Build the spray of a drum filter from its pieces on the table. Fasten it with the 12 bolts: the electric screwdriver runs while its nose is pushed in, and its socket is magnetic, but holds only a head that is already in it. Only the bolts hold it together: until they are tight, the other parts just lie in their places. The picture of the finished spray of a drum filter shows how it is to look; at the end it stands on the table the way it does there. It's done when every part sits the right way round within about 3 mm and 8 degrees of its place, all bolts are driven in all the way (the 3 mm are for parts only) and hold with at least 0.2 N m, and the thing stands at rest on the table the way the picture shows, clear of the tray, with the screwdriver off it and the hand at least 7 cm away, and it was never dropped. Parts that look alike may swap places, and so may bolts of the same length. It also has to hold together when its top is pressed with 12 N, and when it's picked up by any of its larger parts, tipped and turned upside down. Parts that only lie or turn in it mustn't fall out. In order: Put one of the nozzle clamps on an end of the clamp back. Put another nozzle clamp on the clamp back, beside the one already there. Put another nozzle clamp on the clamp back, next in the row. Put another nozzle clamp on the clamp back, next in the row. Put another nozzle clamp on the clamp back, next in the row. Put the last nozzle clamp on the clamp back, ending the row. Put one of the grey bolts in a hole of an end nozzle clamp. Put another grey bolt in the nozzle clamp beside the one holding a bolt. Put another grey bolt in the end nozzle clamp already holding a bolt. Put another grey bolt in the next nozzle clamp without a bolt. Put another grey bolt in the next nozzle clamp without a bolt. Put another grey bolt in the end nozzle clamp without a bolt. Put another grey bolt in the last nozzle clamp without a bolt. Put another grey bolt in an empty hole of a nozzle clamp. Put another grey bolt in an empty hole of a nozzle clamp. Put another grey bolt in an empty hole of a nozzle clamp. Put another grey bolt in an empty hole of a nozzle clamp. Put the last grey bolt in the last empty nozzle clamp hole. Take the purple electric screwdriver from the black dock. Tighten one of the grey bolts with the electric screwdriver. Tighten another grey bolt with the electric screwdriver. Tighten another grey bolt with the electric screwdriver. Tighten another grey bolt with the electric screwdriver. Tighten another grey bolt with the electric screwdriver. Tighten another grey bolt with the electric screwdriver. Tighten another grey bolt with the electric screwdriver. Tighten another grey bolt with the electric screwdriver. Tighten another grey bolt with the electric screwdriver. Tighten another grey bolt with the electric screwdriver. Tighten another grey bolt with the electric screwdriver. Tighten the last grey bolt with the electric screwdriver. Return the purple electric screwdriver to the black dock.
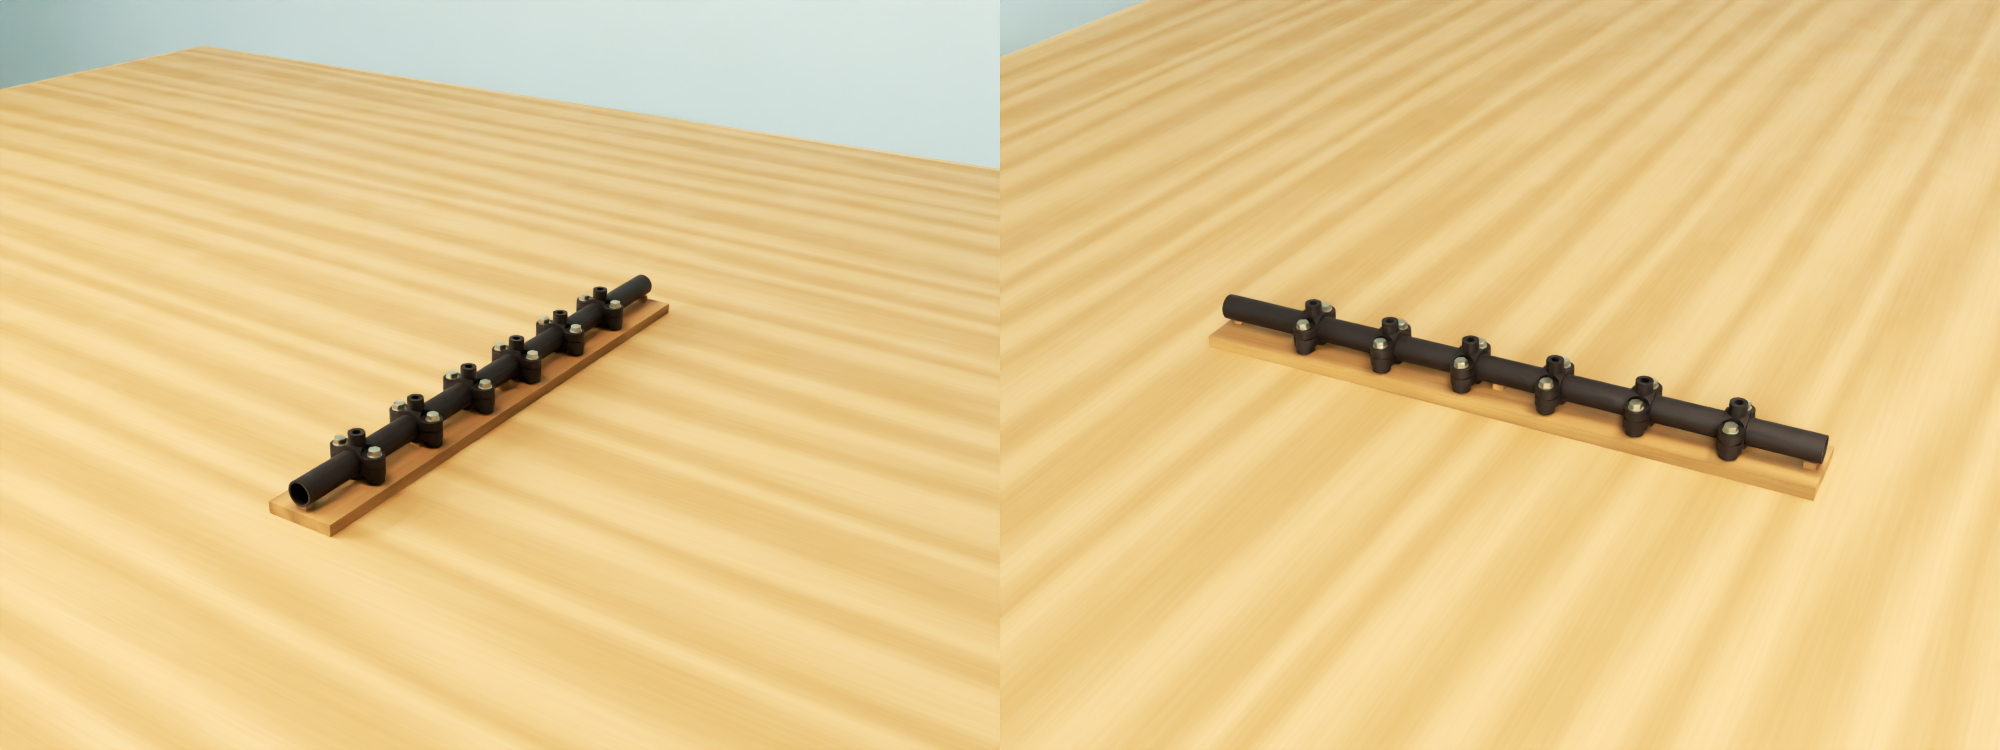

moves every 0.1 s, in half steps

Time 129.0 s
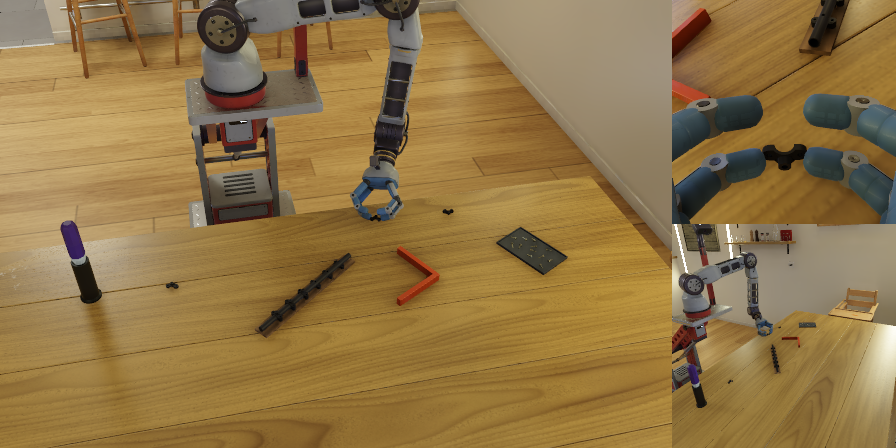C540 R525766578479550416408520535022t518481631i518519630m482520631r482480631e537639631

R466494466504554464500
R468494470504554464500
R466496470504556466500
R470496470502556466500r500504499
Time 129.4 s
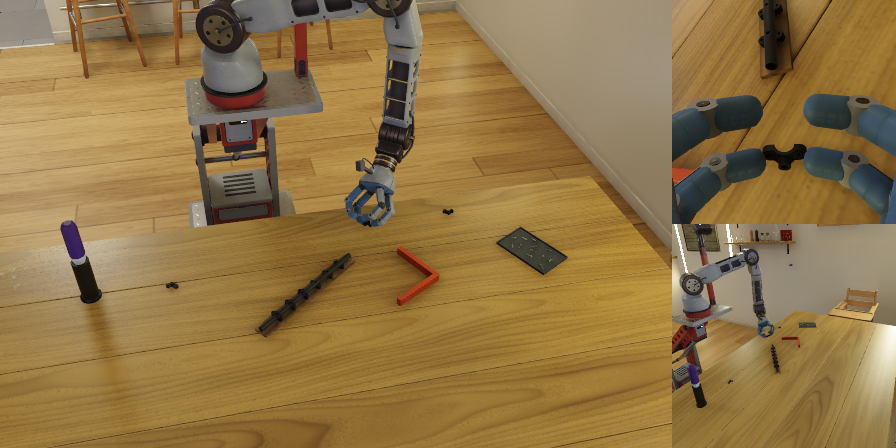C540 R518765572463560429435538566022t518481631i518519630m482520631r482480631e532633619

R470498470500556466500
R472498472498556466500
R474498474498556466500m500496498
R476498474496556468500r500504498
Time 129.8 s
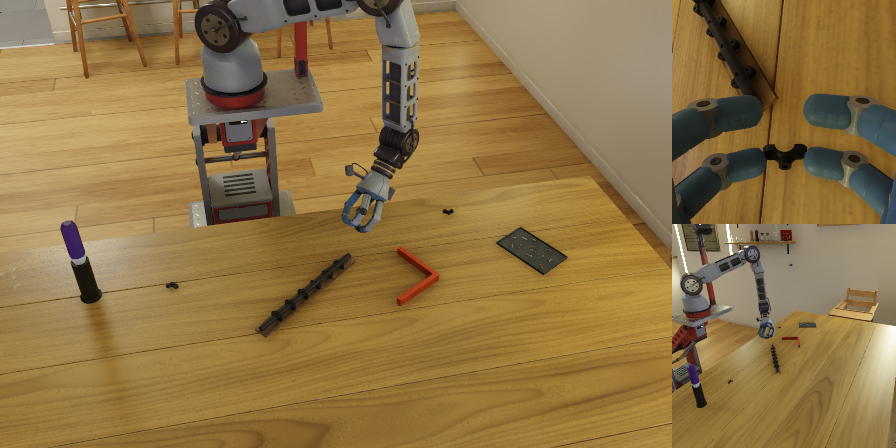C540 R512765567454570445476550583022t518481631i518519630m482520631r482481631e526628608

R476500474496556468500
R476502474496556468500
R476500474496558470500
R478500474494558470500
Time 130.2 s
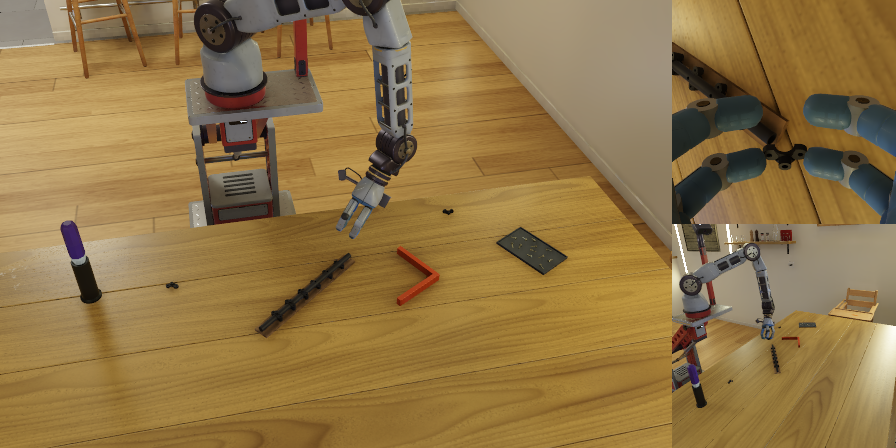C540 R507765562452579462521553582022t518481631i518519630m482520631r482481631e519623597

R480500474494558472500m500495498
R482500474492558472500
R482502472492558472500
R482502472492558472500r500504497
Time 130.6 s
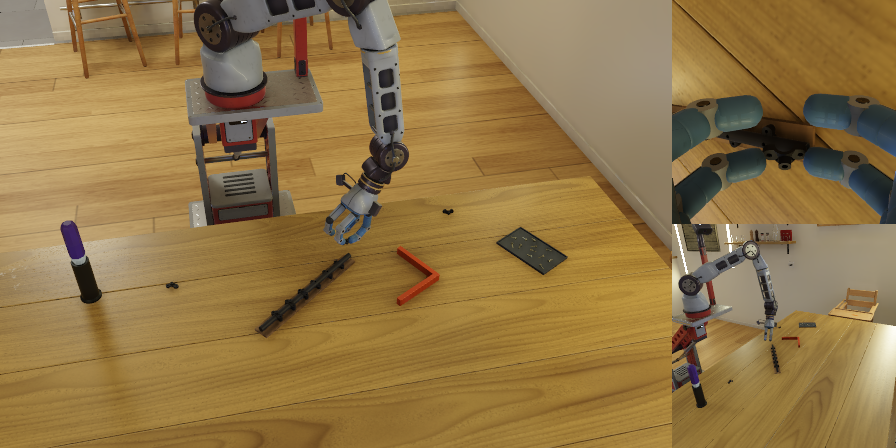C540 R504766557456587476561548563022t518481631i518519630m482520631r482480631e511620588

R484502472492558474500
R484502470492558474500
R482502468492560474500r500505498
R482502466492560476500
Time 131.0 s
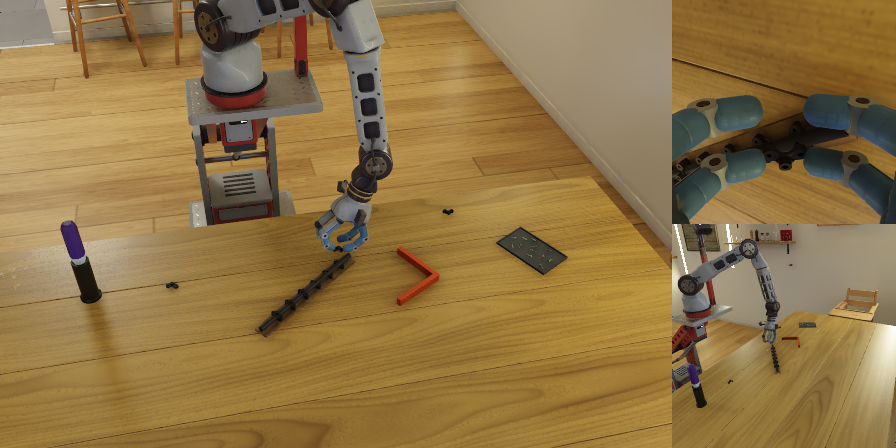C540 R501767552466593488588537529022t518481631i518519630m482520631r482480630e502618580

R484502466490560476500m500495497
R484502464490560476500
R484502464490560476500m500494497
R484504460490560478500
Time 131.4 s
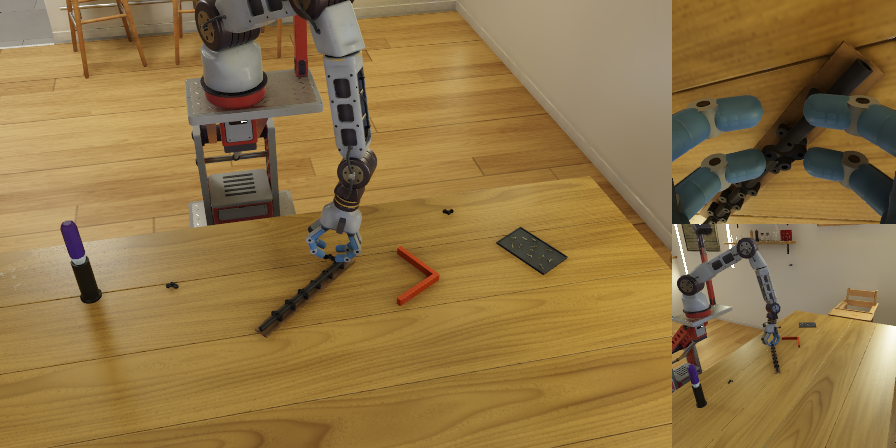C540 R498767545478597494597521487022t518481631i518519630m482519630r482480630e493616573

R482506458490560478500
R482508456490556480500r500506498
R482510458490552480500
R484514464492542484500
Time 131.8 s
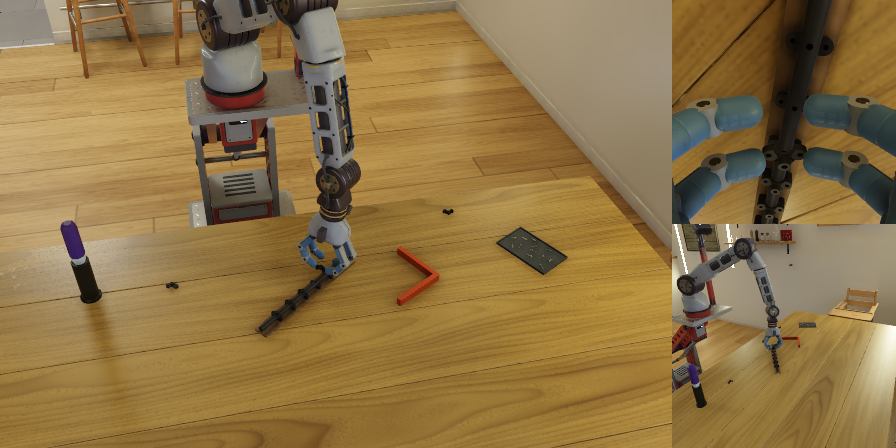C540 R496769536489599494586506449022t518481631i518519630m482519630r482480631e485617567

R484518474494530488500m500494498
R490518486496516494500
R496514494
R500508498498502500500
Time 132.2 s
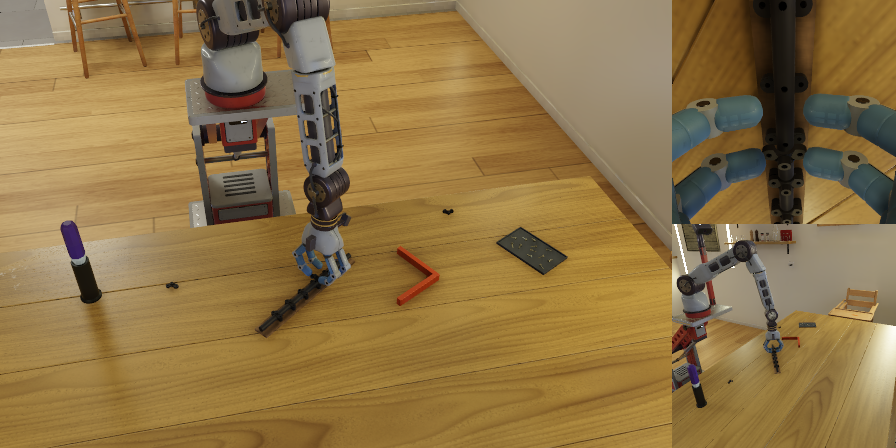C540 R494772532494599492578500437022t518481631i518519630m482519631r482480631e482620564

Rr500507498
R500500500500500500500
R500500500
Rr500507497
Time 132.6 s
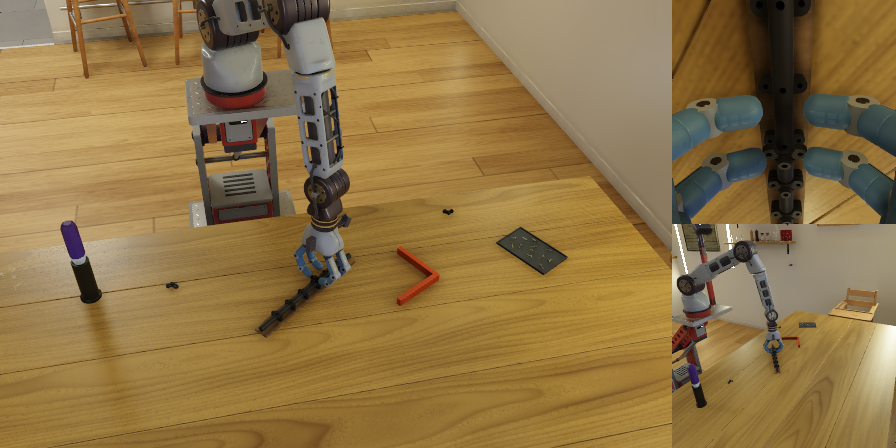C540 R494772532494599492577500437022t518481631i518519630m482520631r482481631e482620563

hold
Rm500493497
Rr500507496
hold
hold
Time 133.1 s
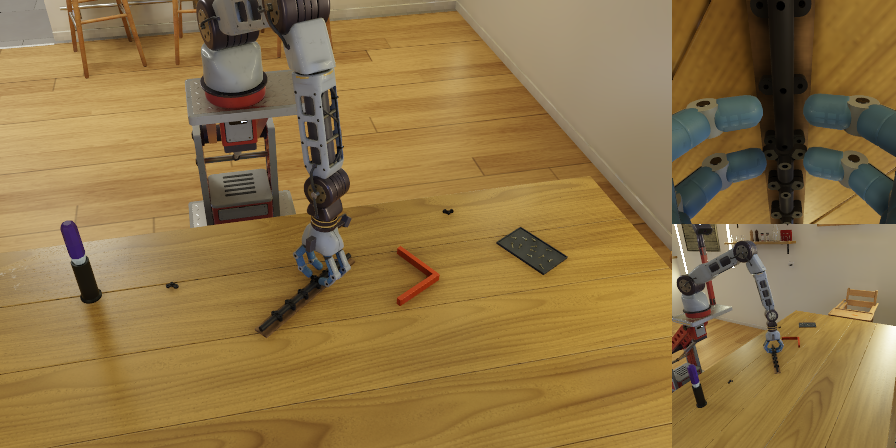C540 R494772532494599492577500437022t518481631i518519630m482520631r482481631e482620563

hold
Rr500507496
hold
Rm500493496
hold
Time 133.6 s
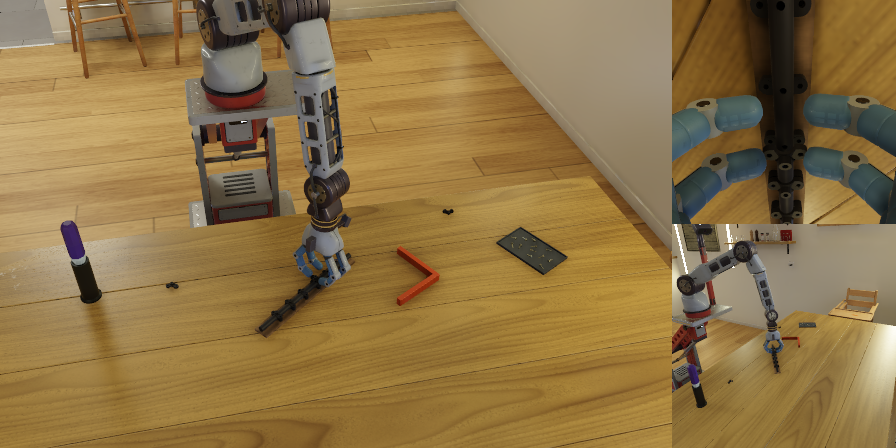C540 R494772532494599492577500437022t518481631i518519630m482520631r482481631e482620563

Rr500507496
Rm500492496
hold
hold
hold
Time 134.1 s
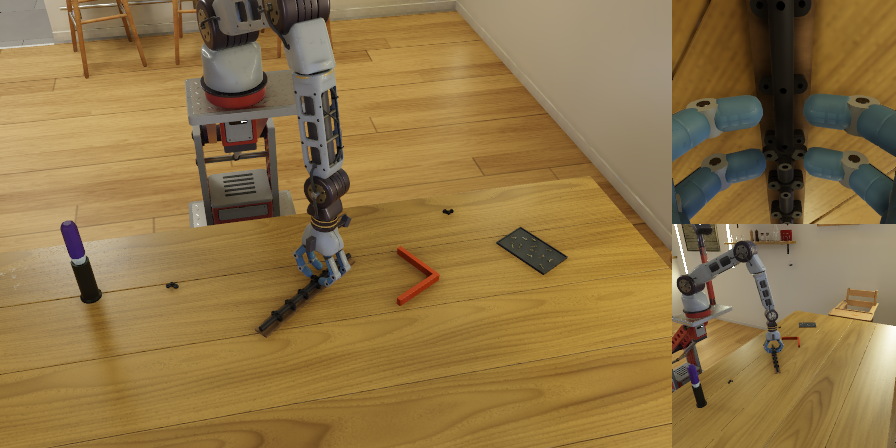C540 R494772532494599492577500437022t518481631i518519630m482520631r482480630e482620563

hold
R500502500
R500506500r500508496
R498508500
R498508498
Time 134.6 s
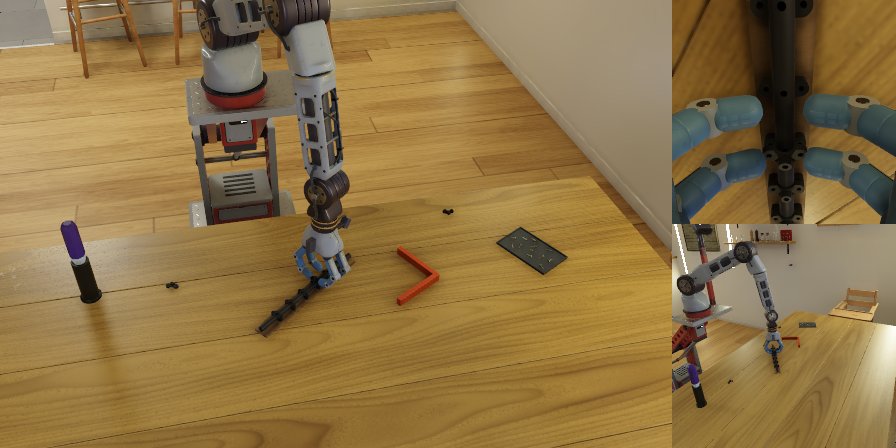C540 R493773532494599492578500437022t518481631i518519630m482520631r482480630e482621563

R498506498m500491496
R500506498
R500504500r500508497
R500504500
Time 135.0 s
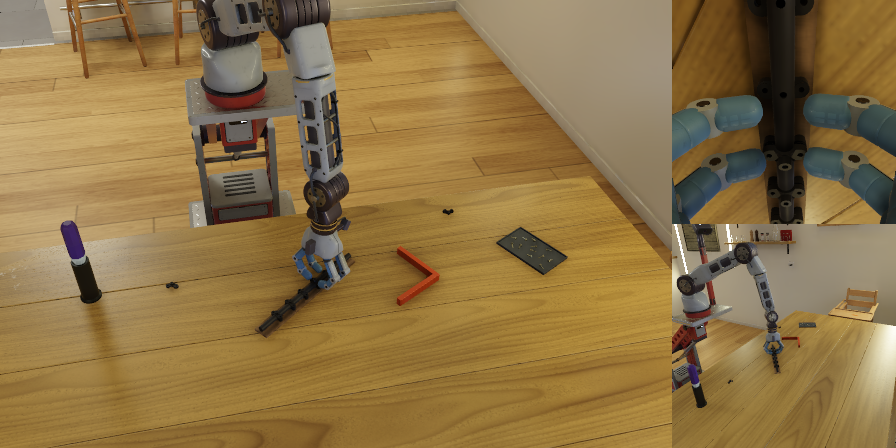C540 R493774532494599492577500437022t518481631i518519630m482520631r482480631e482622563

R500504500
hold
hold
Rr500509496
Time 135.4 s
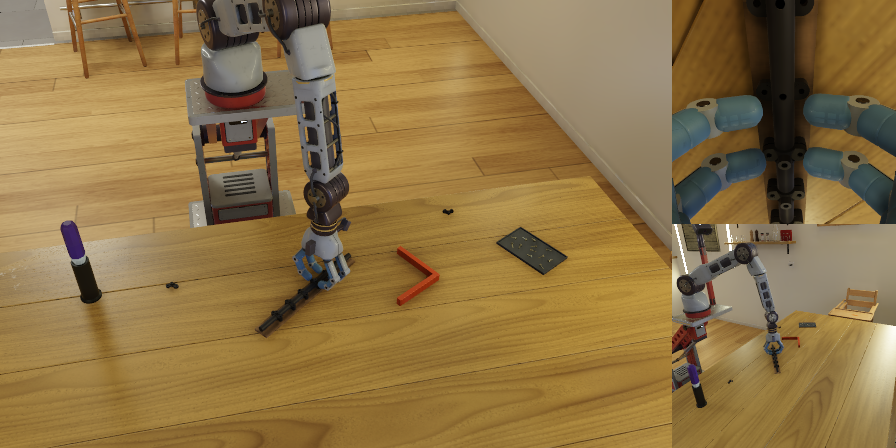C540 R493775532494599492577500437022t518481631i518519630m482519631r482480631e483622562

hold
Rm500491496
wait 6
Rm500490496
hold
hold
hold
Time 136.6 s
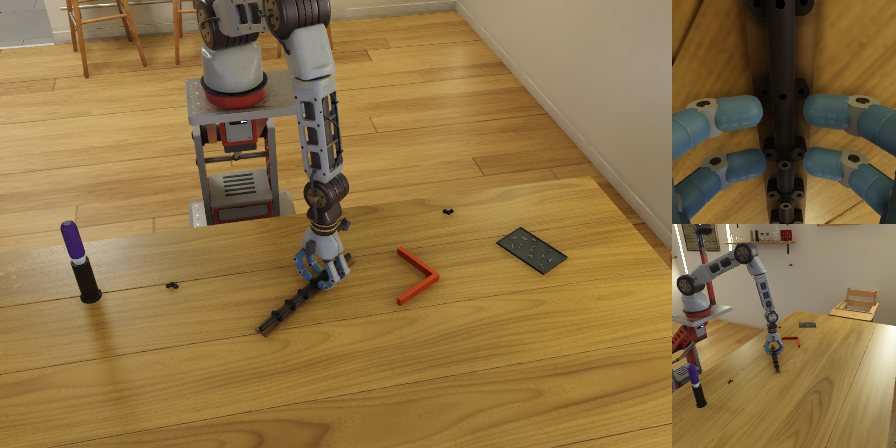C540 R493775532494599492578500437022t518481631i518519630m482519631r482480631e483622562

hold
Rt500498500i500502500m500492496r500508496
hold
Rt500497500i500503500m500494496r500506496
Rr500505496
Rm500495496
Rr500504497
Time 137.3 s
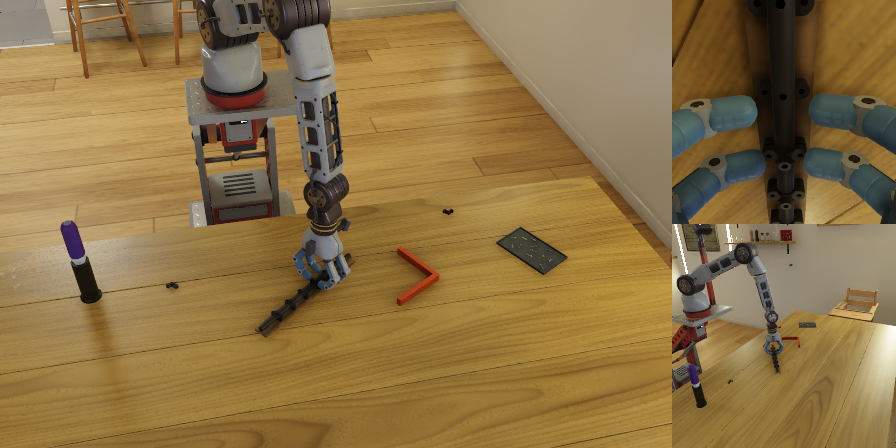C540 R493775532494599492578500437028t518478631i518522631m482520630r482480630e483622562

Rt500498500i500502500m500498497r500503498
Rm500499498r500501498
Rt500498500i500502500m500500499r500500499
Rm500501500r500499500
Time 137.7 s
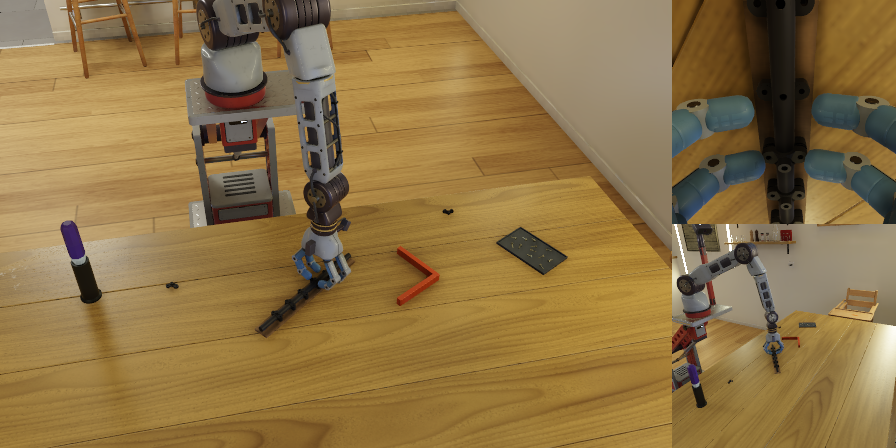C540 R493775532494599492577500437031t518476631i518524631m482520628r482480628e483622562

Rm500502500r500499500
Rm500503501r500497501
Rt500499500i500502500m500505502r500495502
Rt500497500i500503500m500506502r500494502
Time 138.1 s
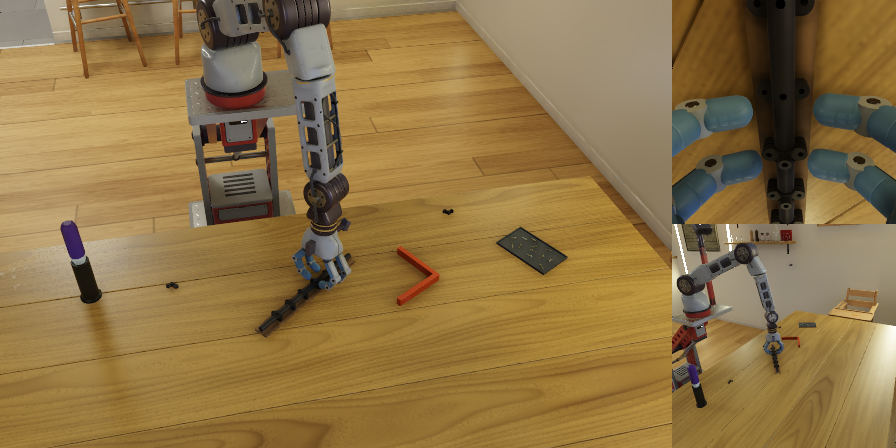C540 R493775532494599492577500437033t518475631i518525631m482523629r482477629e483622562

hold
hold
hold
Rr500499500
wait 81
R500498500
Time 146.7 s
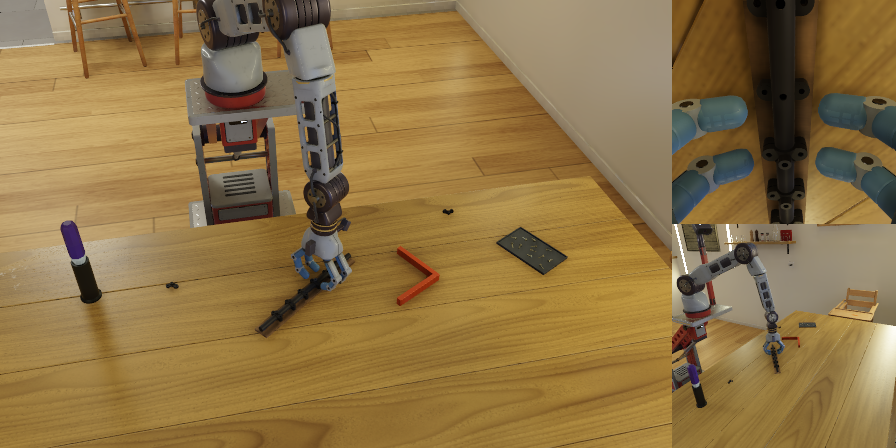C540 R493775532494599492577500437038t518472631i518527631m482527630r482473631e483622562

R500492500
R496484500502500502500
R490476502502498502500
R472470502504496504500
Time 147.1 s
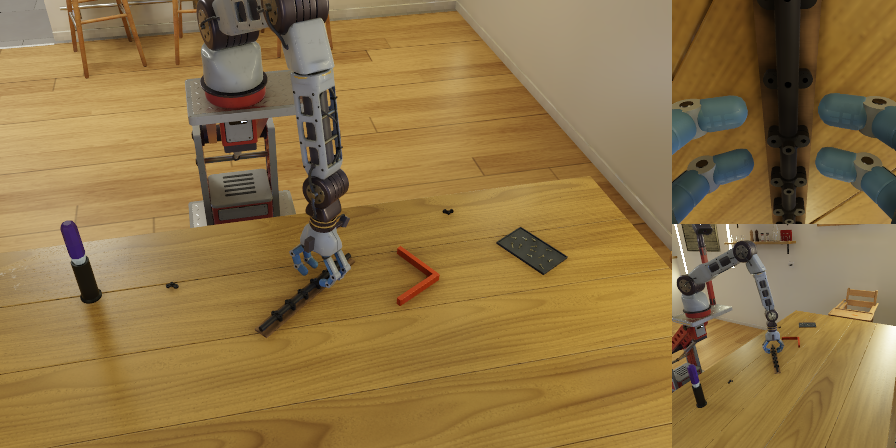C540 R492771532493599493578501438038t518472631i518527631m482527630r482473631e482620563

R450466501508492506500
R424472501512486508500
R404478505516480508500
R390486507518478506500
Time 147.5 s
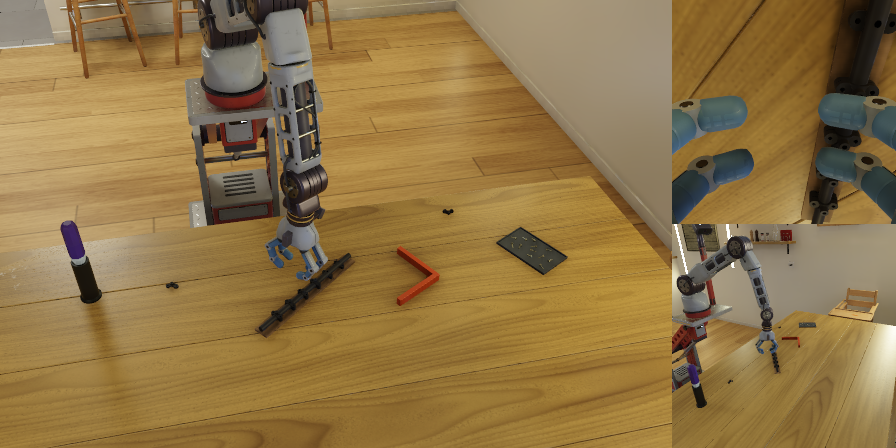C540 R476766533488599500584510447038t518472631i518527631m482527630r482473631e473615562

R384488507520478504500
R384490505520476500500
R386492505518476494500
R388496503514476490500
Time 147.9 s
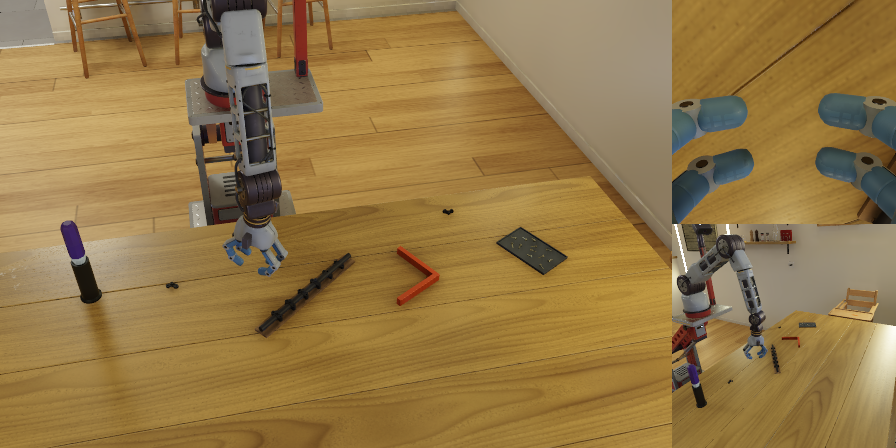C540 R452764534489599511592514463038t518472631i518527631m482527630r482473631e456612557

R390498501510478488500
R390500499504478488500
R390502501500478486500
R390504503496480488500
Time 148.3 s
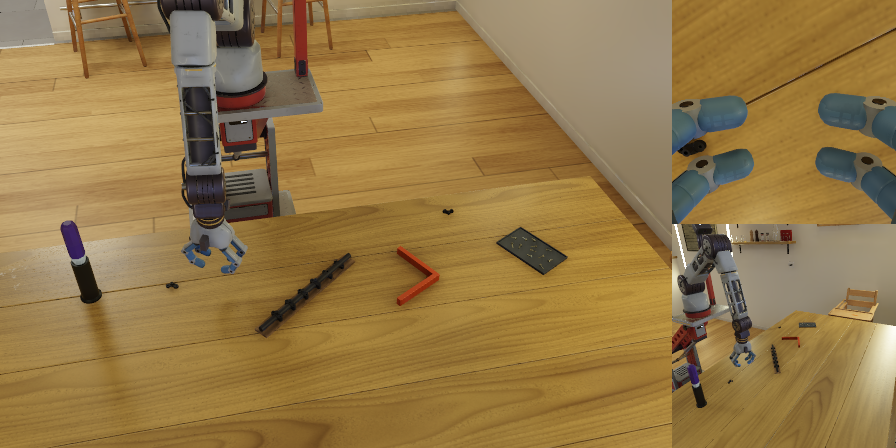C540 R430764534497599512597506477038t518472631i518527631m482527630r482473631e436612555

R388508505494482490500
R396514503492484494500
R410524503492488496500
R436528501492490498500
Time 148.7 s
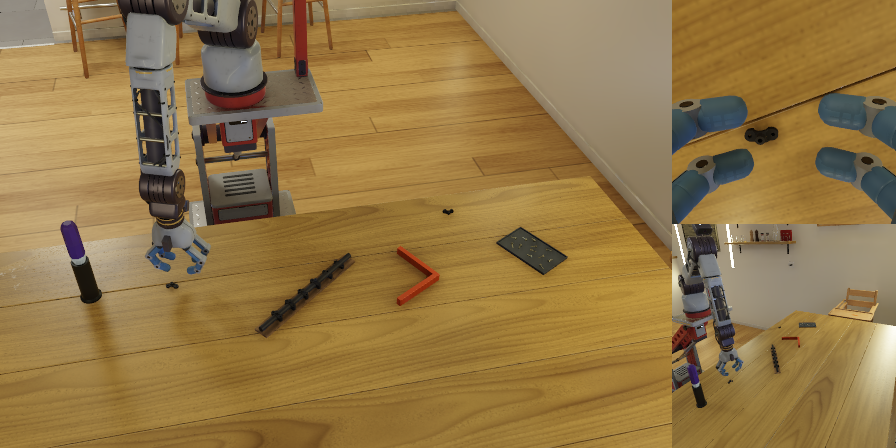C540 R411768535501600507599500487038t518472631i518527631m482527630r482473631e417613556

R458528502
R478522500
R492518500
R498510500498500500500
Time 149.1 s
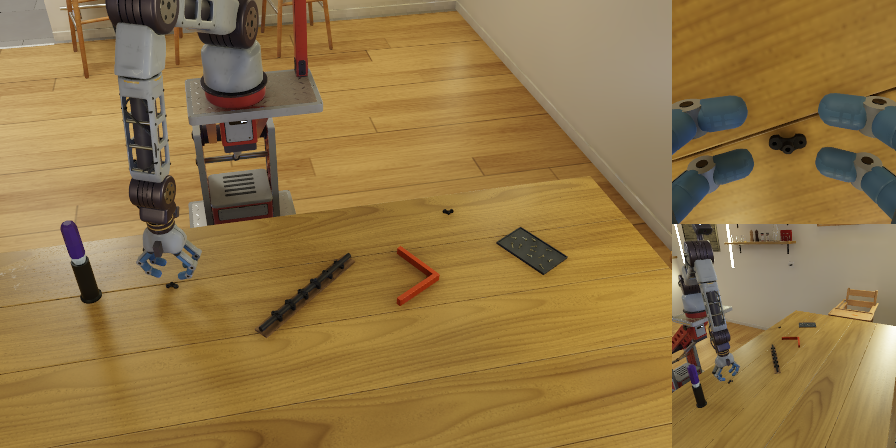C540 R406772535501600505599500489038t518472631i518527631m482527630r482473631e412618555

hold
hold
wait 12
R502504500
R502508500500498500500
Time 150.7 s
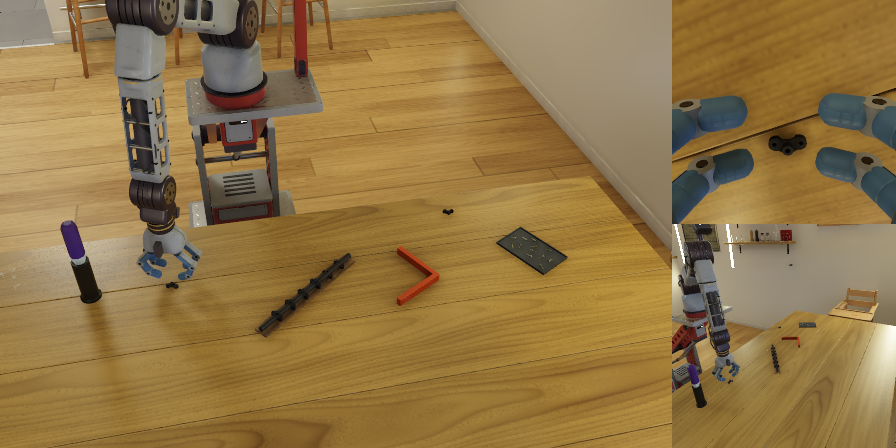C540 R407772535501600505599500489038t518472631i518527631m482527630r482473631e412618555

R502512500
R500512500500498500500
R500512498500498500500
R500512498500496500500
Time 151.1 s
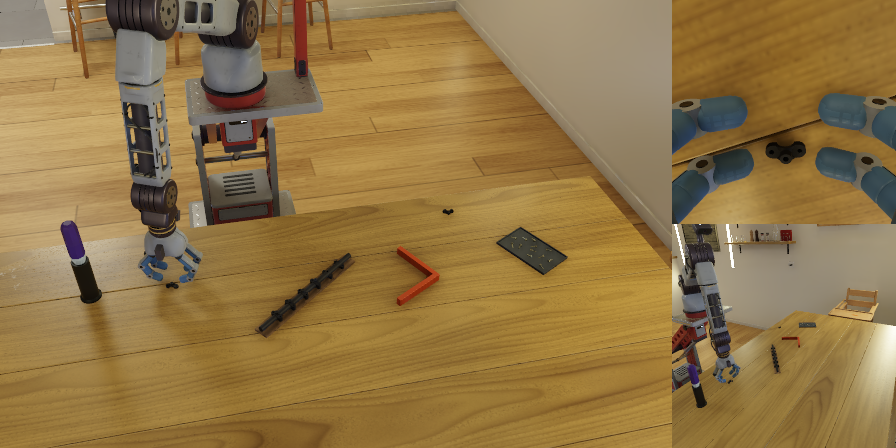C540 R407775535501600505600500490038t518472631i518527631m482527630r482473631e412620554

R502512498
R502510496
R500510496
R498508496
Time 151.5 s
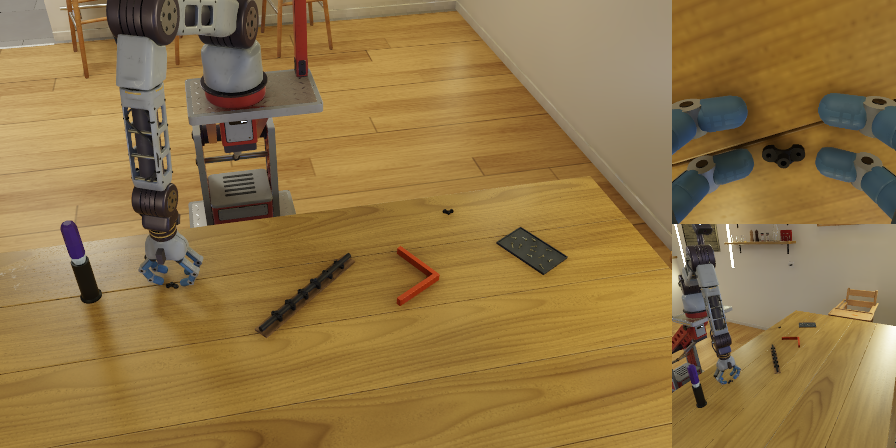C540 R407777534501600505600500491038t518472631i518527631m482527630r482473631e412622553

R498508498
R498504496
R500504496
R500504498
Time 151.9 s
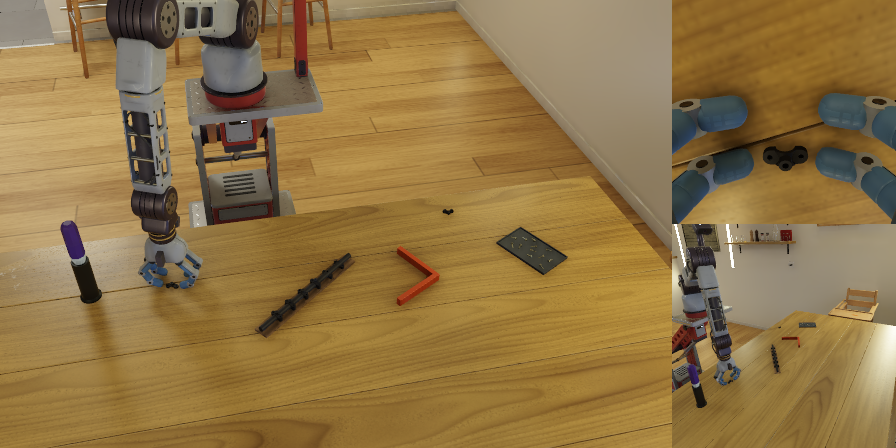C540 R407778533501600505600500491038t518472631i518527631m482527630r482473631e412623552

R500506498
R500506498
R500506496
R500500500
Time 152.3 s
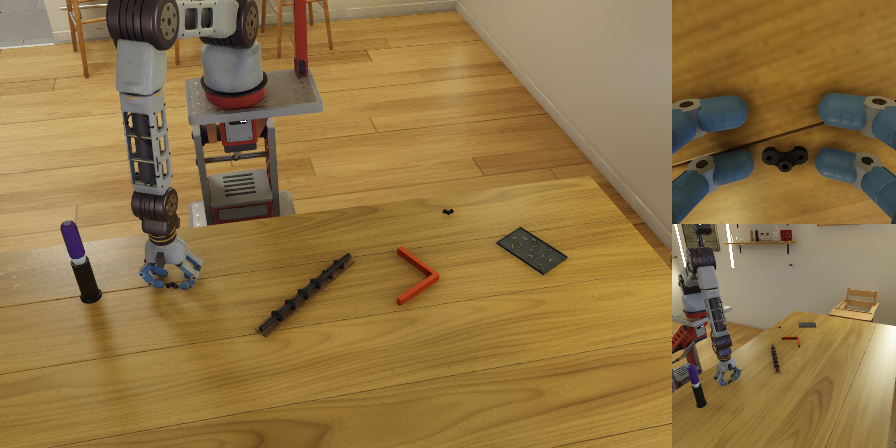C540 R407779533501600505600500491038t518472631i518527631m482527630r482473630e412624552

hold
Rr500499501
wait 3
R500500502
R500498504r500500501
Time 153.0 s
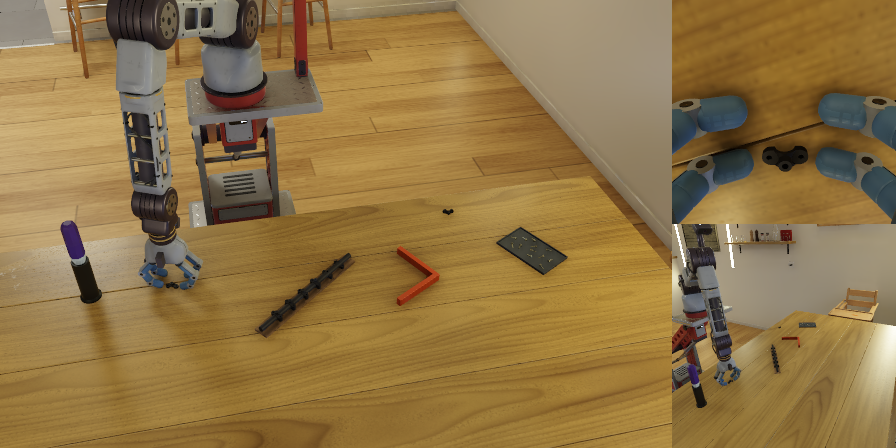C540 R407779533501600505600500491038t518472631i518527631m482527630r482472630e412624552

R502496504
hold
hold
Rr500500499
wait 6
Rt500502500i500498500m500498500r500501500
Rt500505500i500495500m500495500r500505500
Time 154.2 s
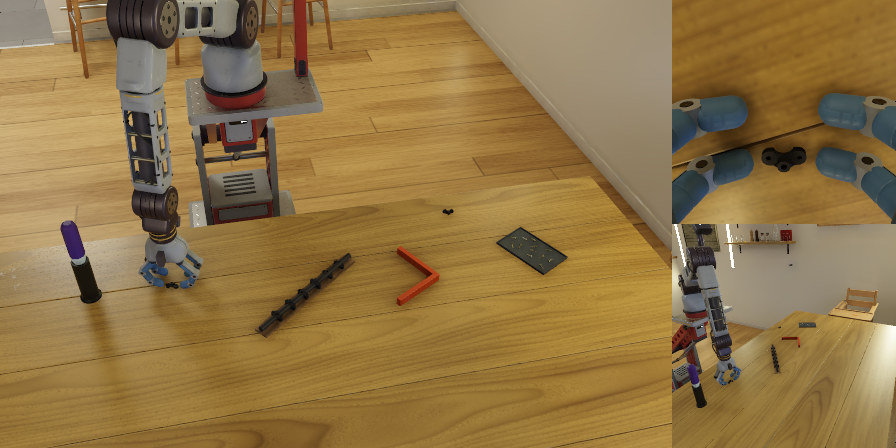C540 R407778534501600505600500491038t518473631i518527631m482527630r482473630e412623552

R500500500500498502500i500495500
Rt500504500i500495500m500495500r500505500
Ri500496500m500495500r500505500
Rt500502500i500497500
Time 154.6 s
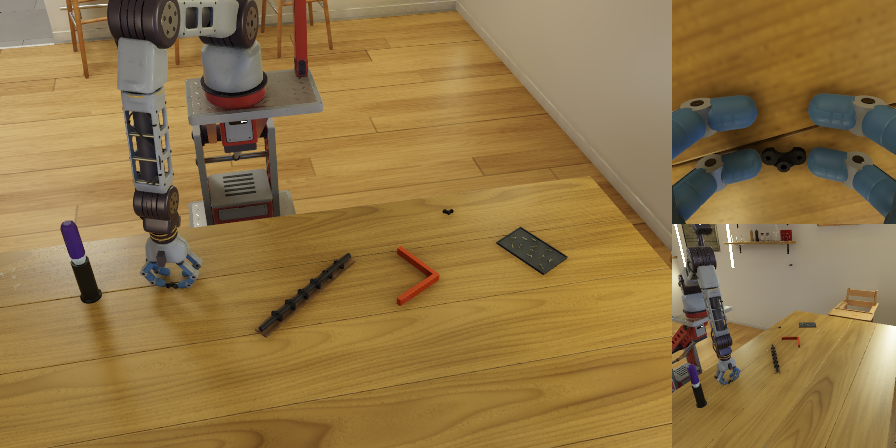C540 R407778534500600505600501492027t518478631i518521631m482521630r482478630e412623552

Rt500502500
Rt500500499i500497499m500498499
Rt500501499i500494498m500495498r500505498
Rt500501499
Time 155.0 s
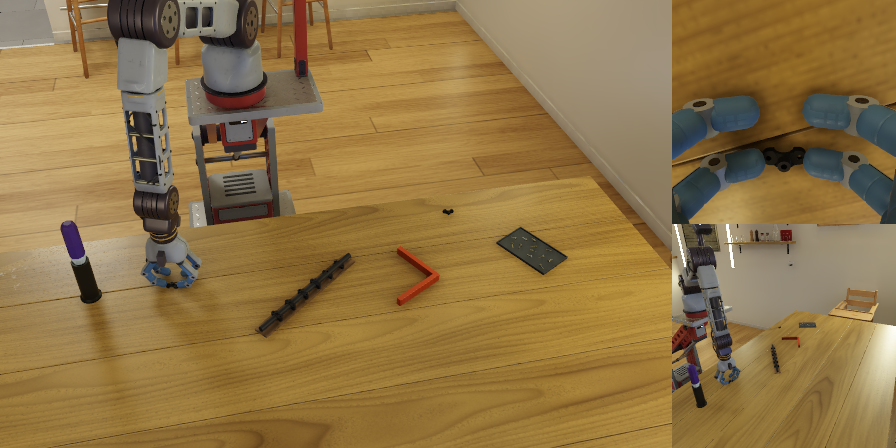C540 R407778534500600505600501492022t518479630i518517630m482519630r482480630e412623552

Rt500503499i500494498m500493497r500508497
Rt500501501i500504501m500500501r500501500
Ri500505502
hold
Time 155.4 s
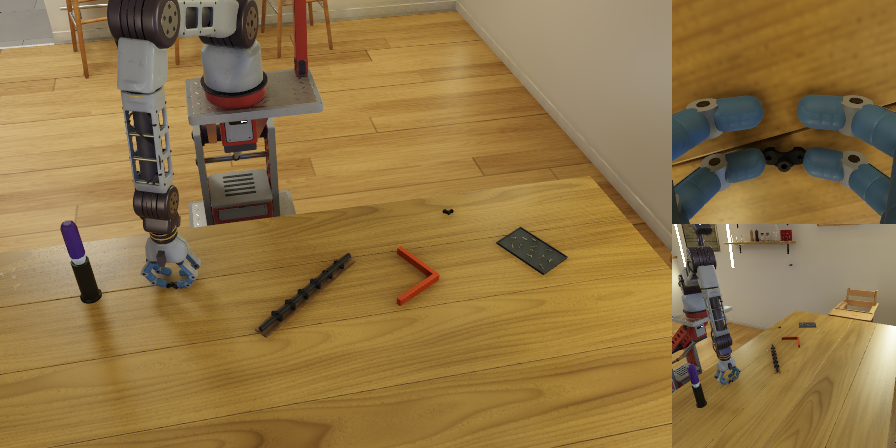C540 R407778534500600505600501492019t518481630i518517630m482520631r482480631e412623552

Rm500499500r500502500
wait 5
Rr500502500
R500498500
R500492498r500503499
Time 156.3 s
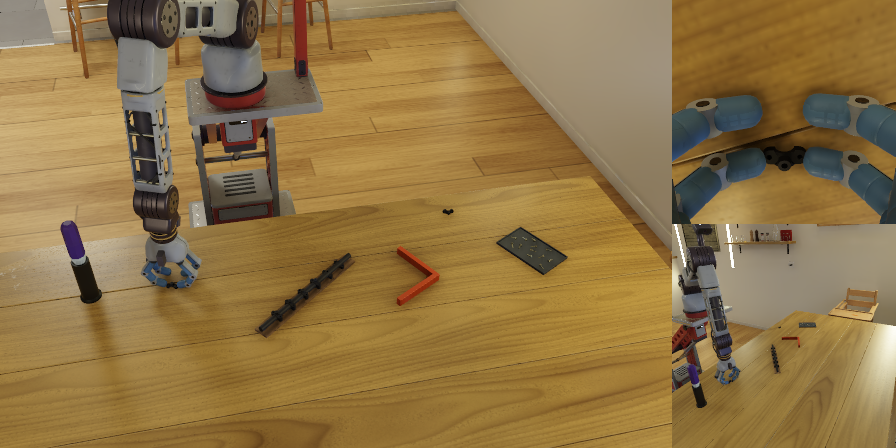C540 R407778534500600505600501492022t518481631i518519631m482520631r482480631e412623552

R504484498502502500500
R514476500m500498499
R532470502506504500500
R556468505508508502500
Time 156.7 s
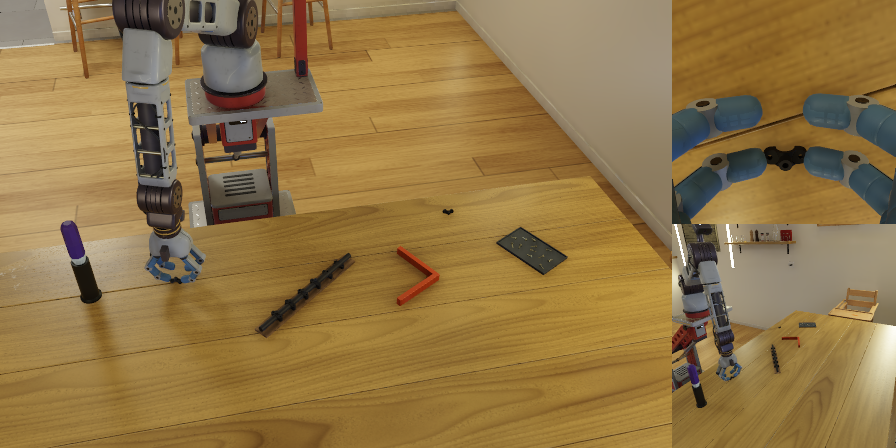C540 R411773534500600507599501490022t518481631i518519631m482520631r482481631e415619553

R580470507510510504500
R600478511512514508500m500497498
R610484511512516510500
R616488509508518514500
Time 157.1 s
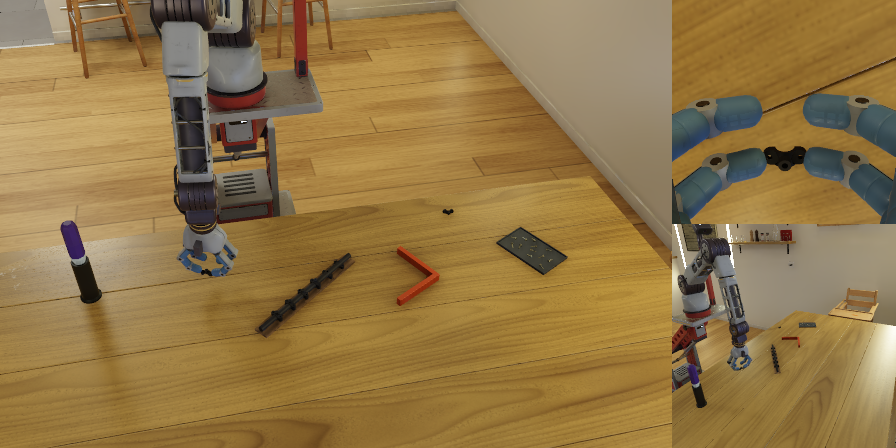C540 R431768536495599515598508481022t518481631i518519631m482520631r482481631e432616553

R614488509504518516500
R612490509500520518500
R610492509494520516500r500503498
R610492509488522514500
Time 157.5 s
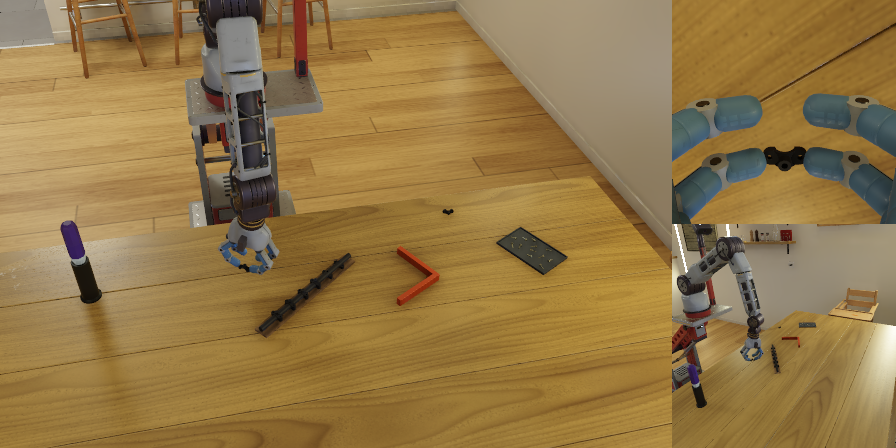C540 R454766538485598514593519467022t518481631i518519631m482520631r482481631e454615556

R610494509484522510500m500497499
R612498507480522506500m500496499
R616504507478524500500
R618506509478524496500
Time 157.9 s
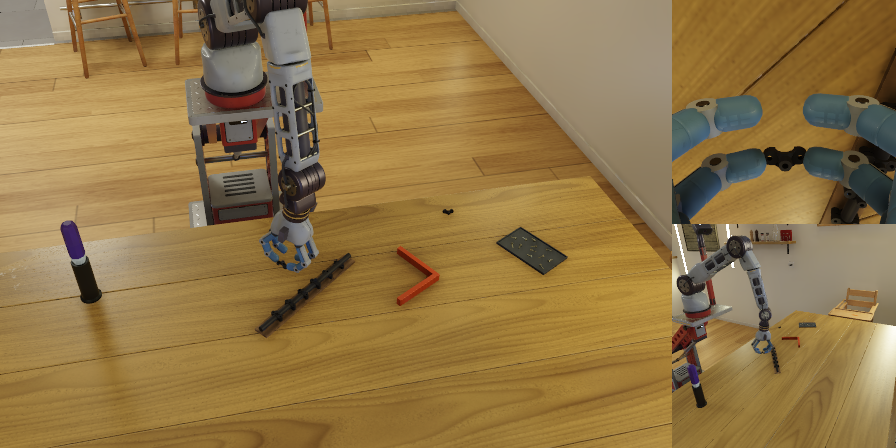C540 R476766539483599504585516450022t518481631i518519631m482520631r482480631e473614562

R612510507480522490500m500496498
R602512507482520488500
R586516507486516486500r500504499
R566520507490512488500
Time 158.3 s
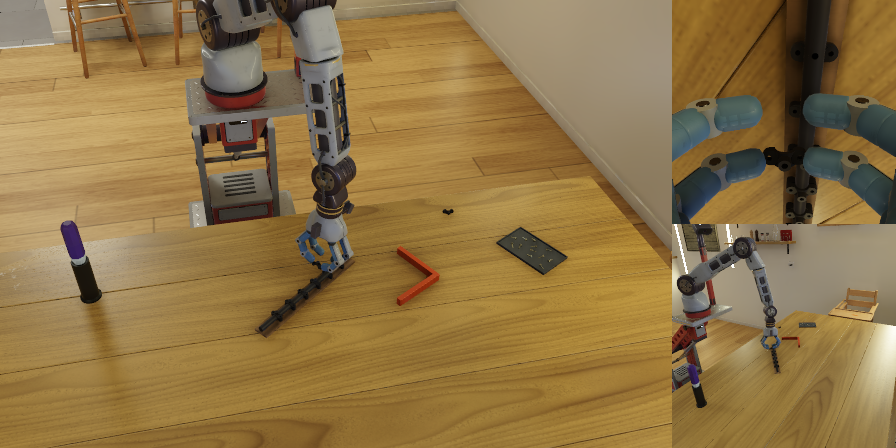C540 R496769540491599494579504439022t518481631i518519631m482519631r482480631e485616568

R542520502494508490500m500496498
R520516500r500504498
R506510500
R500506500
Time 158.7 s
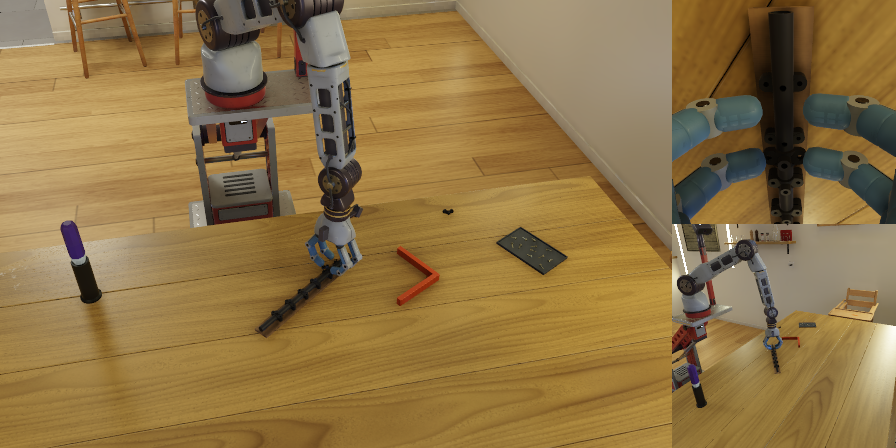C540 R500772540494600492577500437022t518481631i518519631m482519631r482480631e489619568

R500502500
Rr500505498
hold
hold
Rm500495498
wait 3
Rr500505497
hold
Rr500506497
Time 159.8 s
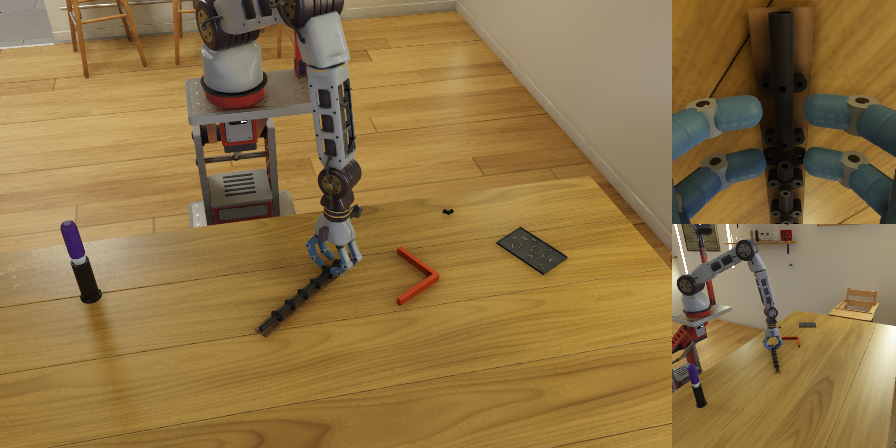C540 R500772540494600492578500437022t518481631i518519631m482520631r482480631e489619568

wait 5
Rm500494497
hold
hold
hold
R500502500
R500506502r500507498
R500510502
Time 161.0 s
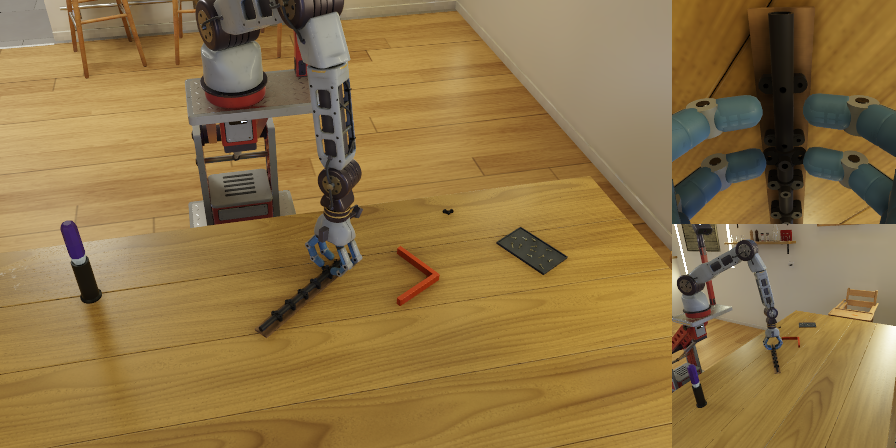C540 R500772540494600492578500437022t518481631i518519631m482520631r482480631e489619568

R502508502500498502500
R502506500
R500506500r500507497
R500506500
